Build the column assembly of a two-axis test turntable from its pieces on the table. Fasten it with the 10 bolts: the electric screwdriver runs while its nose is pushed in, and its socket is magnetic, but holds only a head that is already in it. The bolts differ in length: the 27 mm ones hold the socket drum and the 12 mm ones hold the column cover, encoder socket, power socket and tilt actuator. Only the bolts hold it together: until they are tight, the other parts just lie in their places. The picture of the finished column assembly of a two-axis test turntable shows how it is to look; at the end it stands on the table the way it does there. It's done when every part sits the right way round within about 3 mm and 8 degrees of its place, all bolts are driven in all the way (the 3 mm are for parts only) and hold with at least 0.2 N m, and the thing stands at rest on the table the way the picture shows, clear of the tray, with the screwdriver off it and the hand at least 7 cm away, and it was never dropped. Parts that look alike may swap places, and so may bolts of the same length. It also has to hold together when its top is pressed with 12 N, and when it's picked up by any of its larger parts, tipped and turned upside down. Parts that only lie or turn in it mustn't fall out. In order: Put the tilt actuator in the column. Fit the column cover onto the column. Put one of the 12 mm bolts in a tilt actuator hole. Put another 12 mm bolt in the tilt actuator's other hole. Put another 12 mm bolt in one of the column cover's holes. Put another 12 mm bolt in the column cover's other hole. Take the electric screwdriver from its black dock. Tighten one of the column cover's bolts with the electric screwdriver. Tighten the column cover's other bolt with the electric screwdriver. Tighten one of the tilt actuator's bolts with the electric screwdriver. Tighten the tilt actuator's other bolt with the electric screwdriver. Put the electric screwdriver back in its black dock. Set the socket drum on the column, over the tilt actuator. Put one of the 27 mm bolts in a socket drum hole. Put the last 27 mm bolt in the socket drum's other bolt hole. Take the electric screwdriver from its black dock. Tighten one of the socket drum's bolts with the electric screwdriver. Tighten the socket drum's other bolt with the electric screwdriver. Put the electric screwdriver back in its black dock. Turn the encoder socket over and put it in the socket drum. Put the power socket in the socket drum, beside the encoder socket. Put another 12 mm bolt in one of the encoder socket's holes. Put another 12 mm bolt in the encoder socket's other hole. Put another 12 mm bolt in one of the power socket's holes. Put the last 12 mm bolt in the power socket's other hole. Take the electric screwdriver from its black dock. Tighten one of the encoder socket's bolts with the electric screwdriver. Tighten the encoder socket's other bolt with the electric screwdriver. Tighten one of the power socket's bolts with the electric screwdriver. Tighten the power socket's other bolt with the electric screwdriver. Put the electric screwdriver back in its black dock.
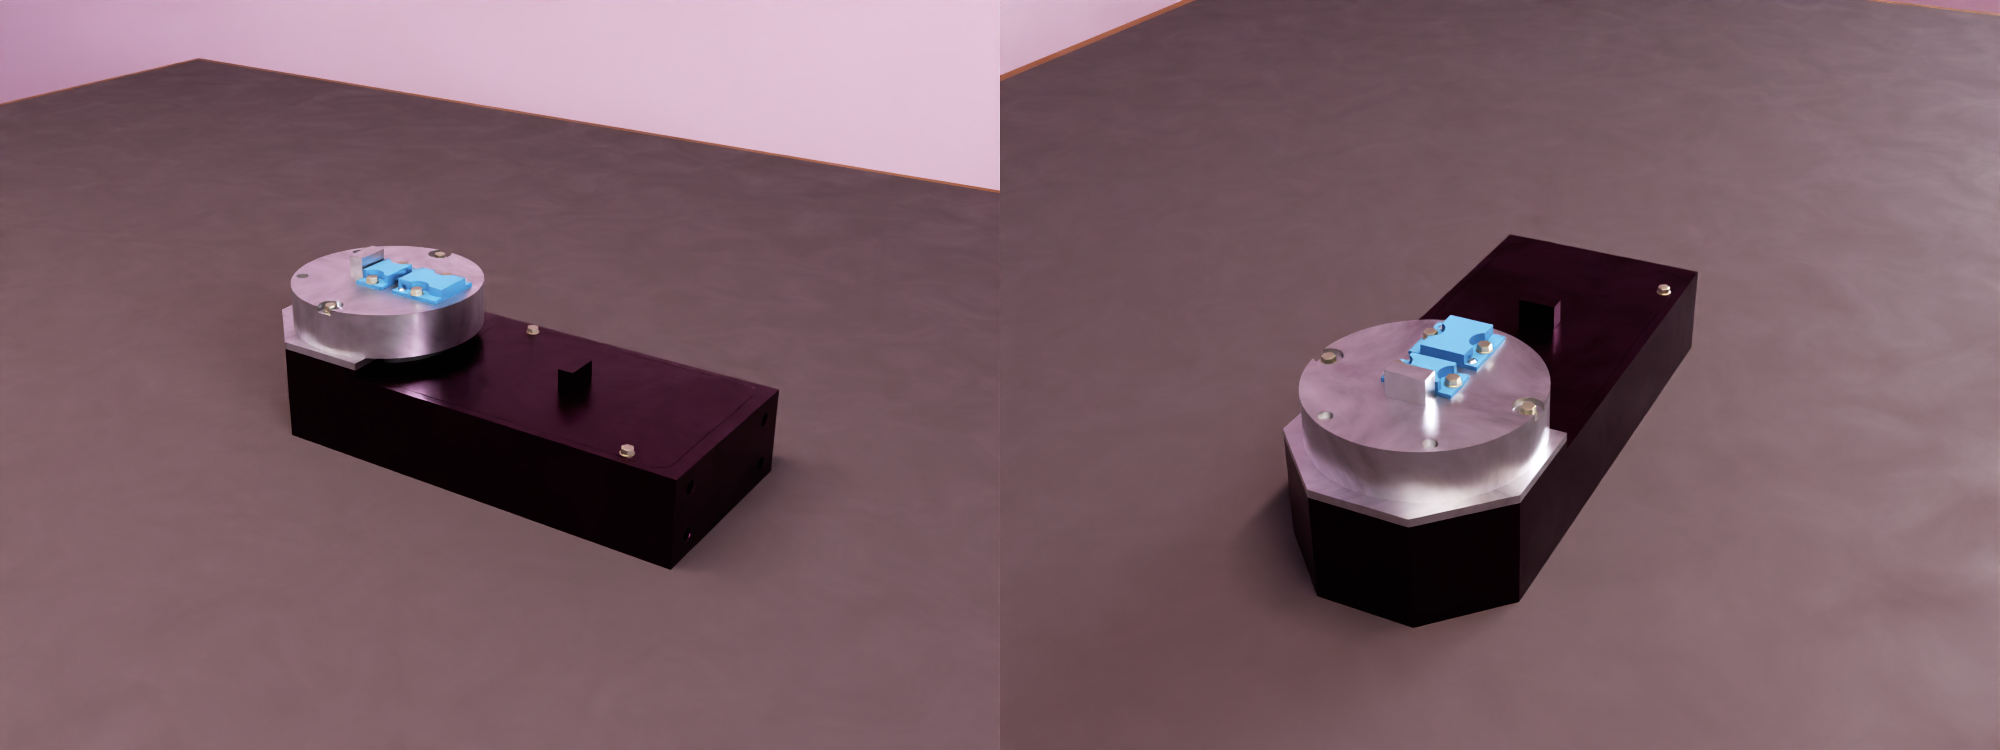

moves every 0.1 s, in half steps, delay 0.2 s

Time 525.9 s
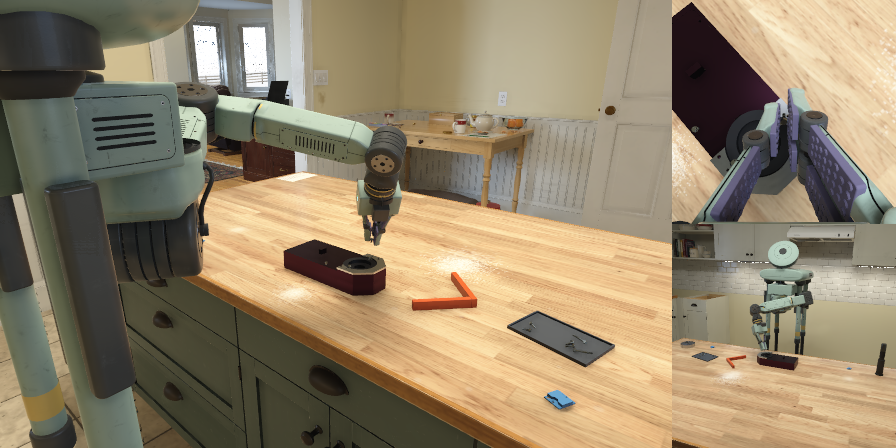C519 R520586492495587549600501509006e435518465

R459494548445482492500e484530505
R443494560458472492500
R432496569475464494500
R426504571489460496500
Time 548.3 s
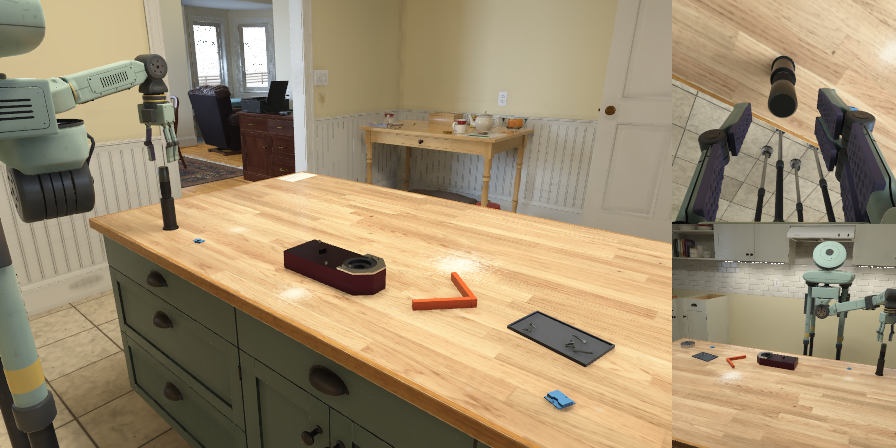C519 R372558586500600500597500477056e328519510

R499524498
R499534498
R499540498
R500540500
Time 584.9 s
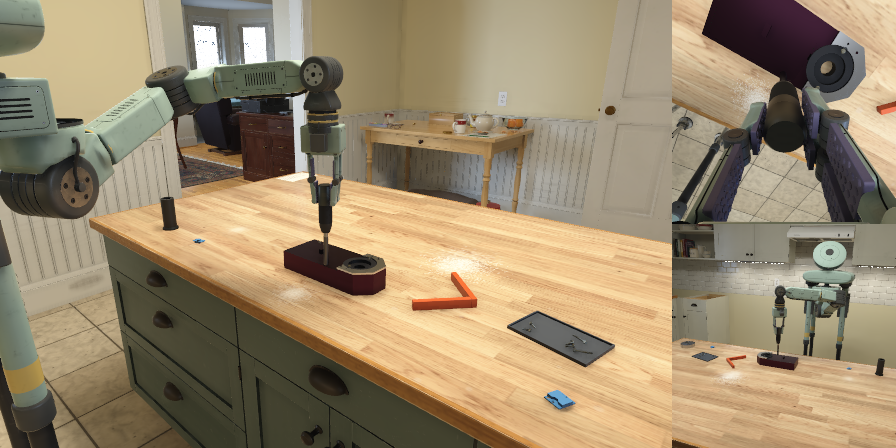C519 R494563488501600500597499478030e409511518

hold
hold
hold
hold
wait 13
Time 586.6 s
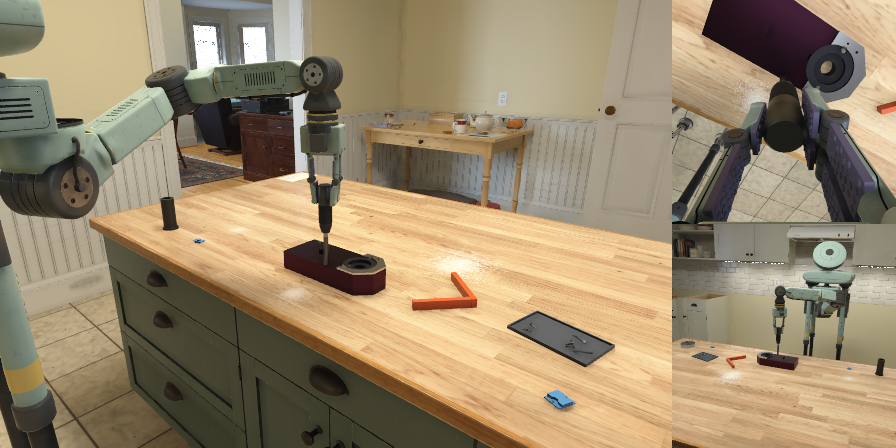C519 R494563488501600500597499477030e409511518

hold
hold
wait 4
R500502500
R498494501
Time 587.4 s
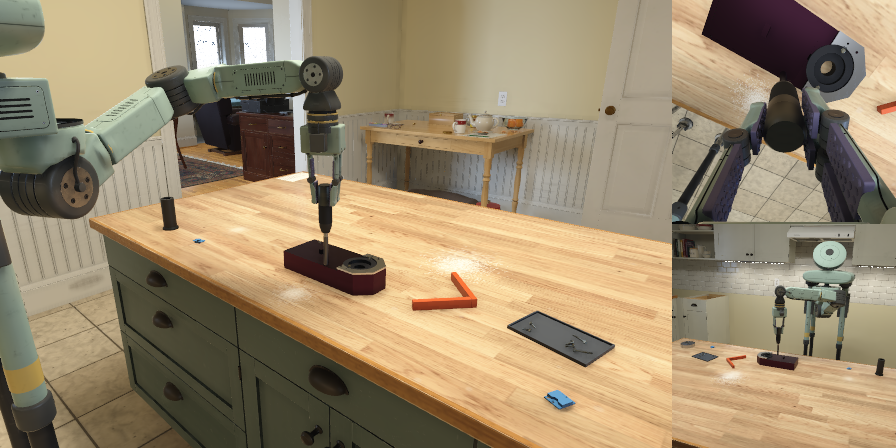C519 R494563488501600500597499477030e409511518

R498488501
R500482500
R502468499
R506462495
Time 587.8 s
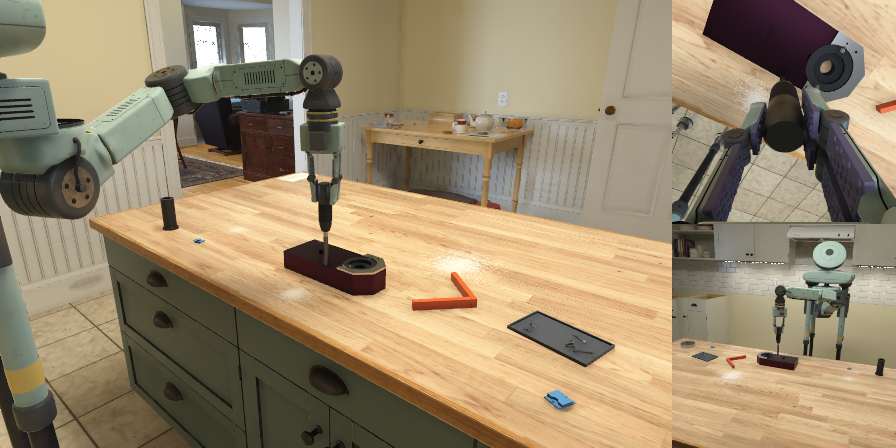C519 R494561488501600500597499478030e409510518

R522470483
R540478466
R548490457
R547498456
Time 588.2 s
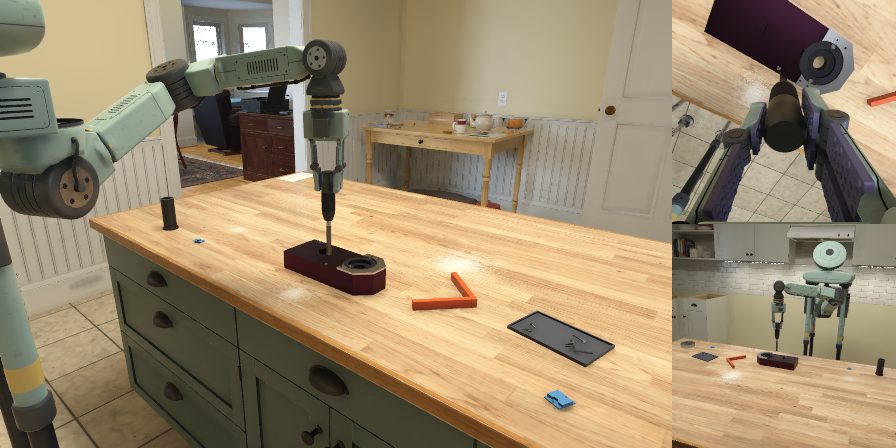C519 R499555484501600500597499477030e414507515

R535504467
R524506481
R512506493
R505506496
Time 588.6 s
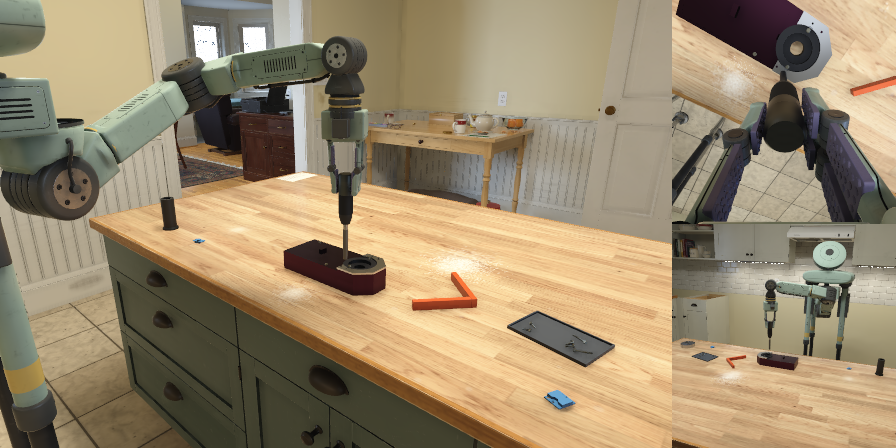C519 R506555478500600500597500477030e422507510

hold
hold
hold
hold
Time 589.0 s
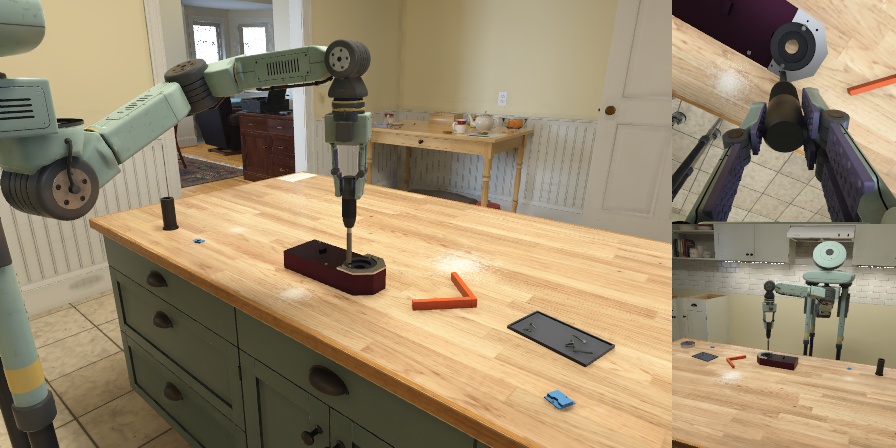C519 R507556477501600500597499477030e423508510

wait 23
R501500502
R501502504
R500506510
R500506513
R500508513
R501506507
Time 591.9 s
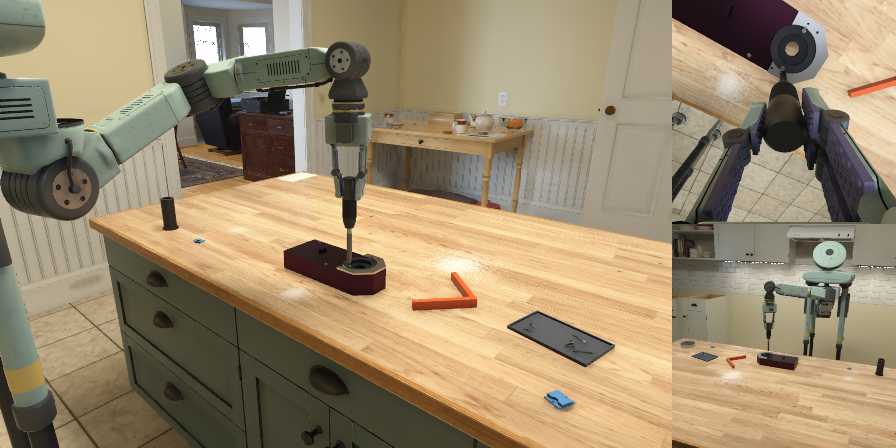C519 R507557478501600500597499477030e423508510

R501506504
R500506500
R500506500
R502504499
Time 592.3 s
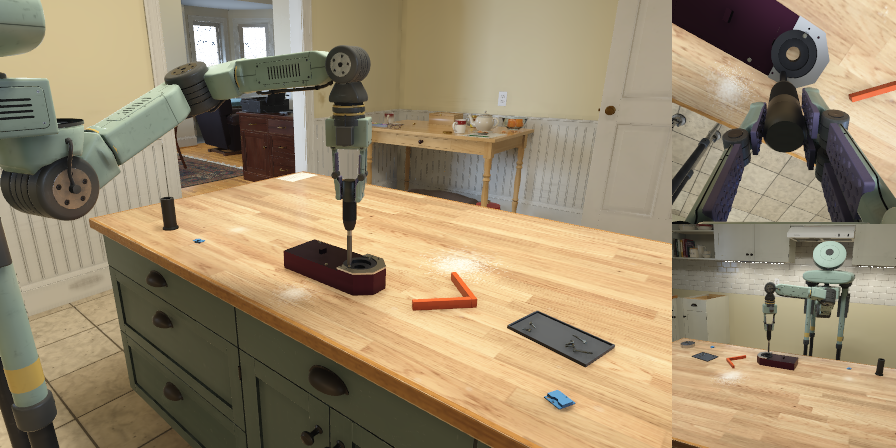C519 R507559480501600500597499477030e423509511

hold
R502502499
R502504499
R502506499
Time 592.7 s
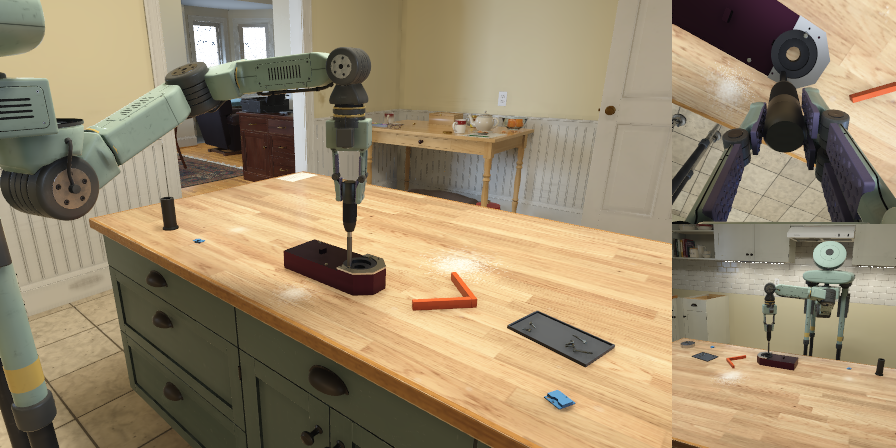C519 R507560480500600500597500478030e423509511

R502508499
R500510500
R500510500
R500510500
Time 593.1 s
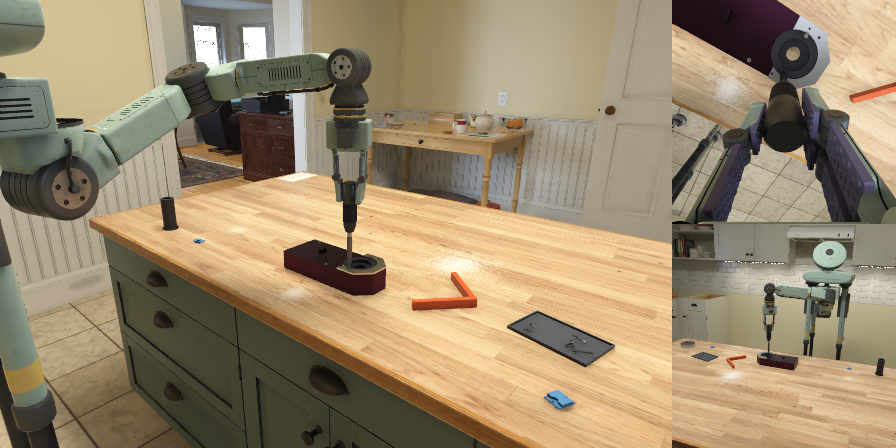C519 R507560479500600501597500478030e423509511

R500510500
hold
hold
R500508500
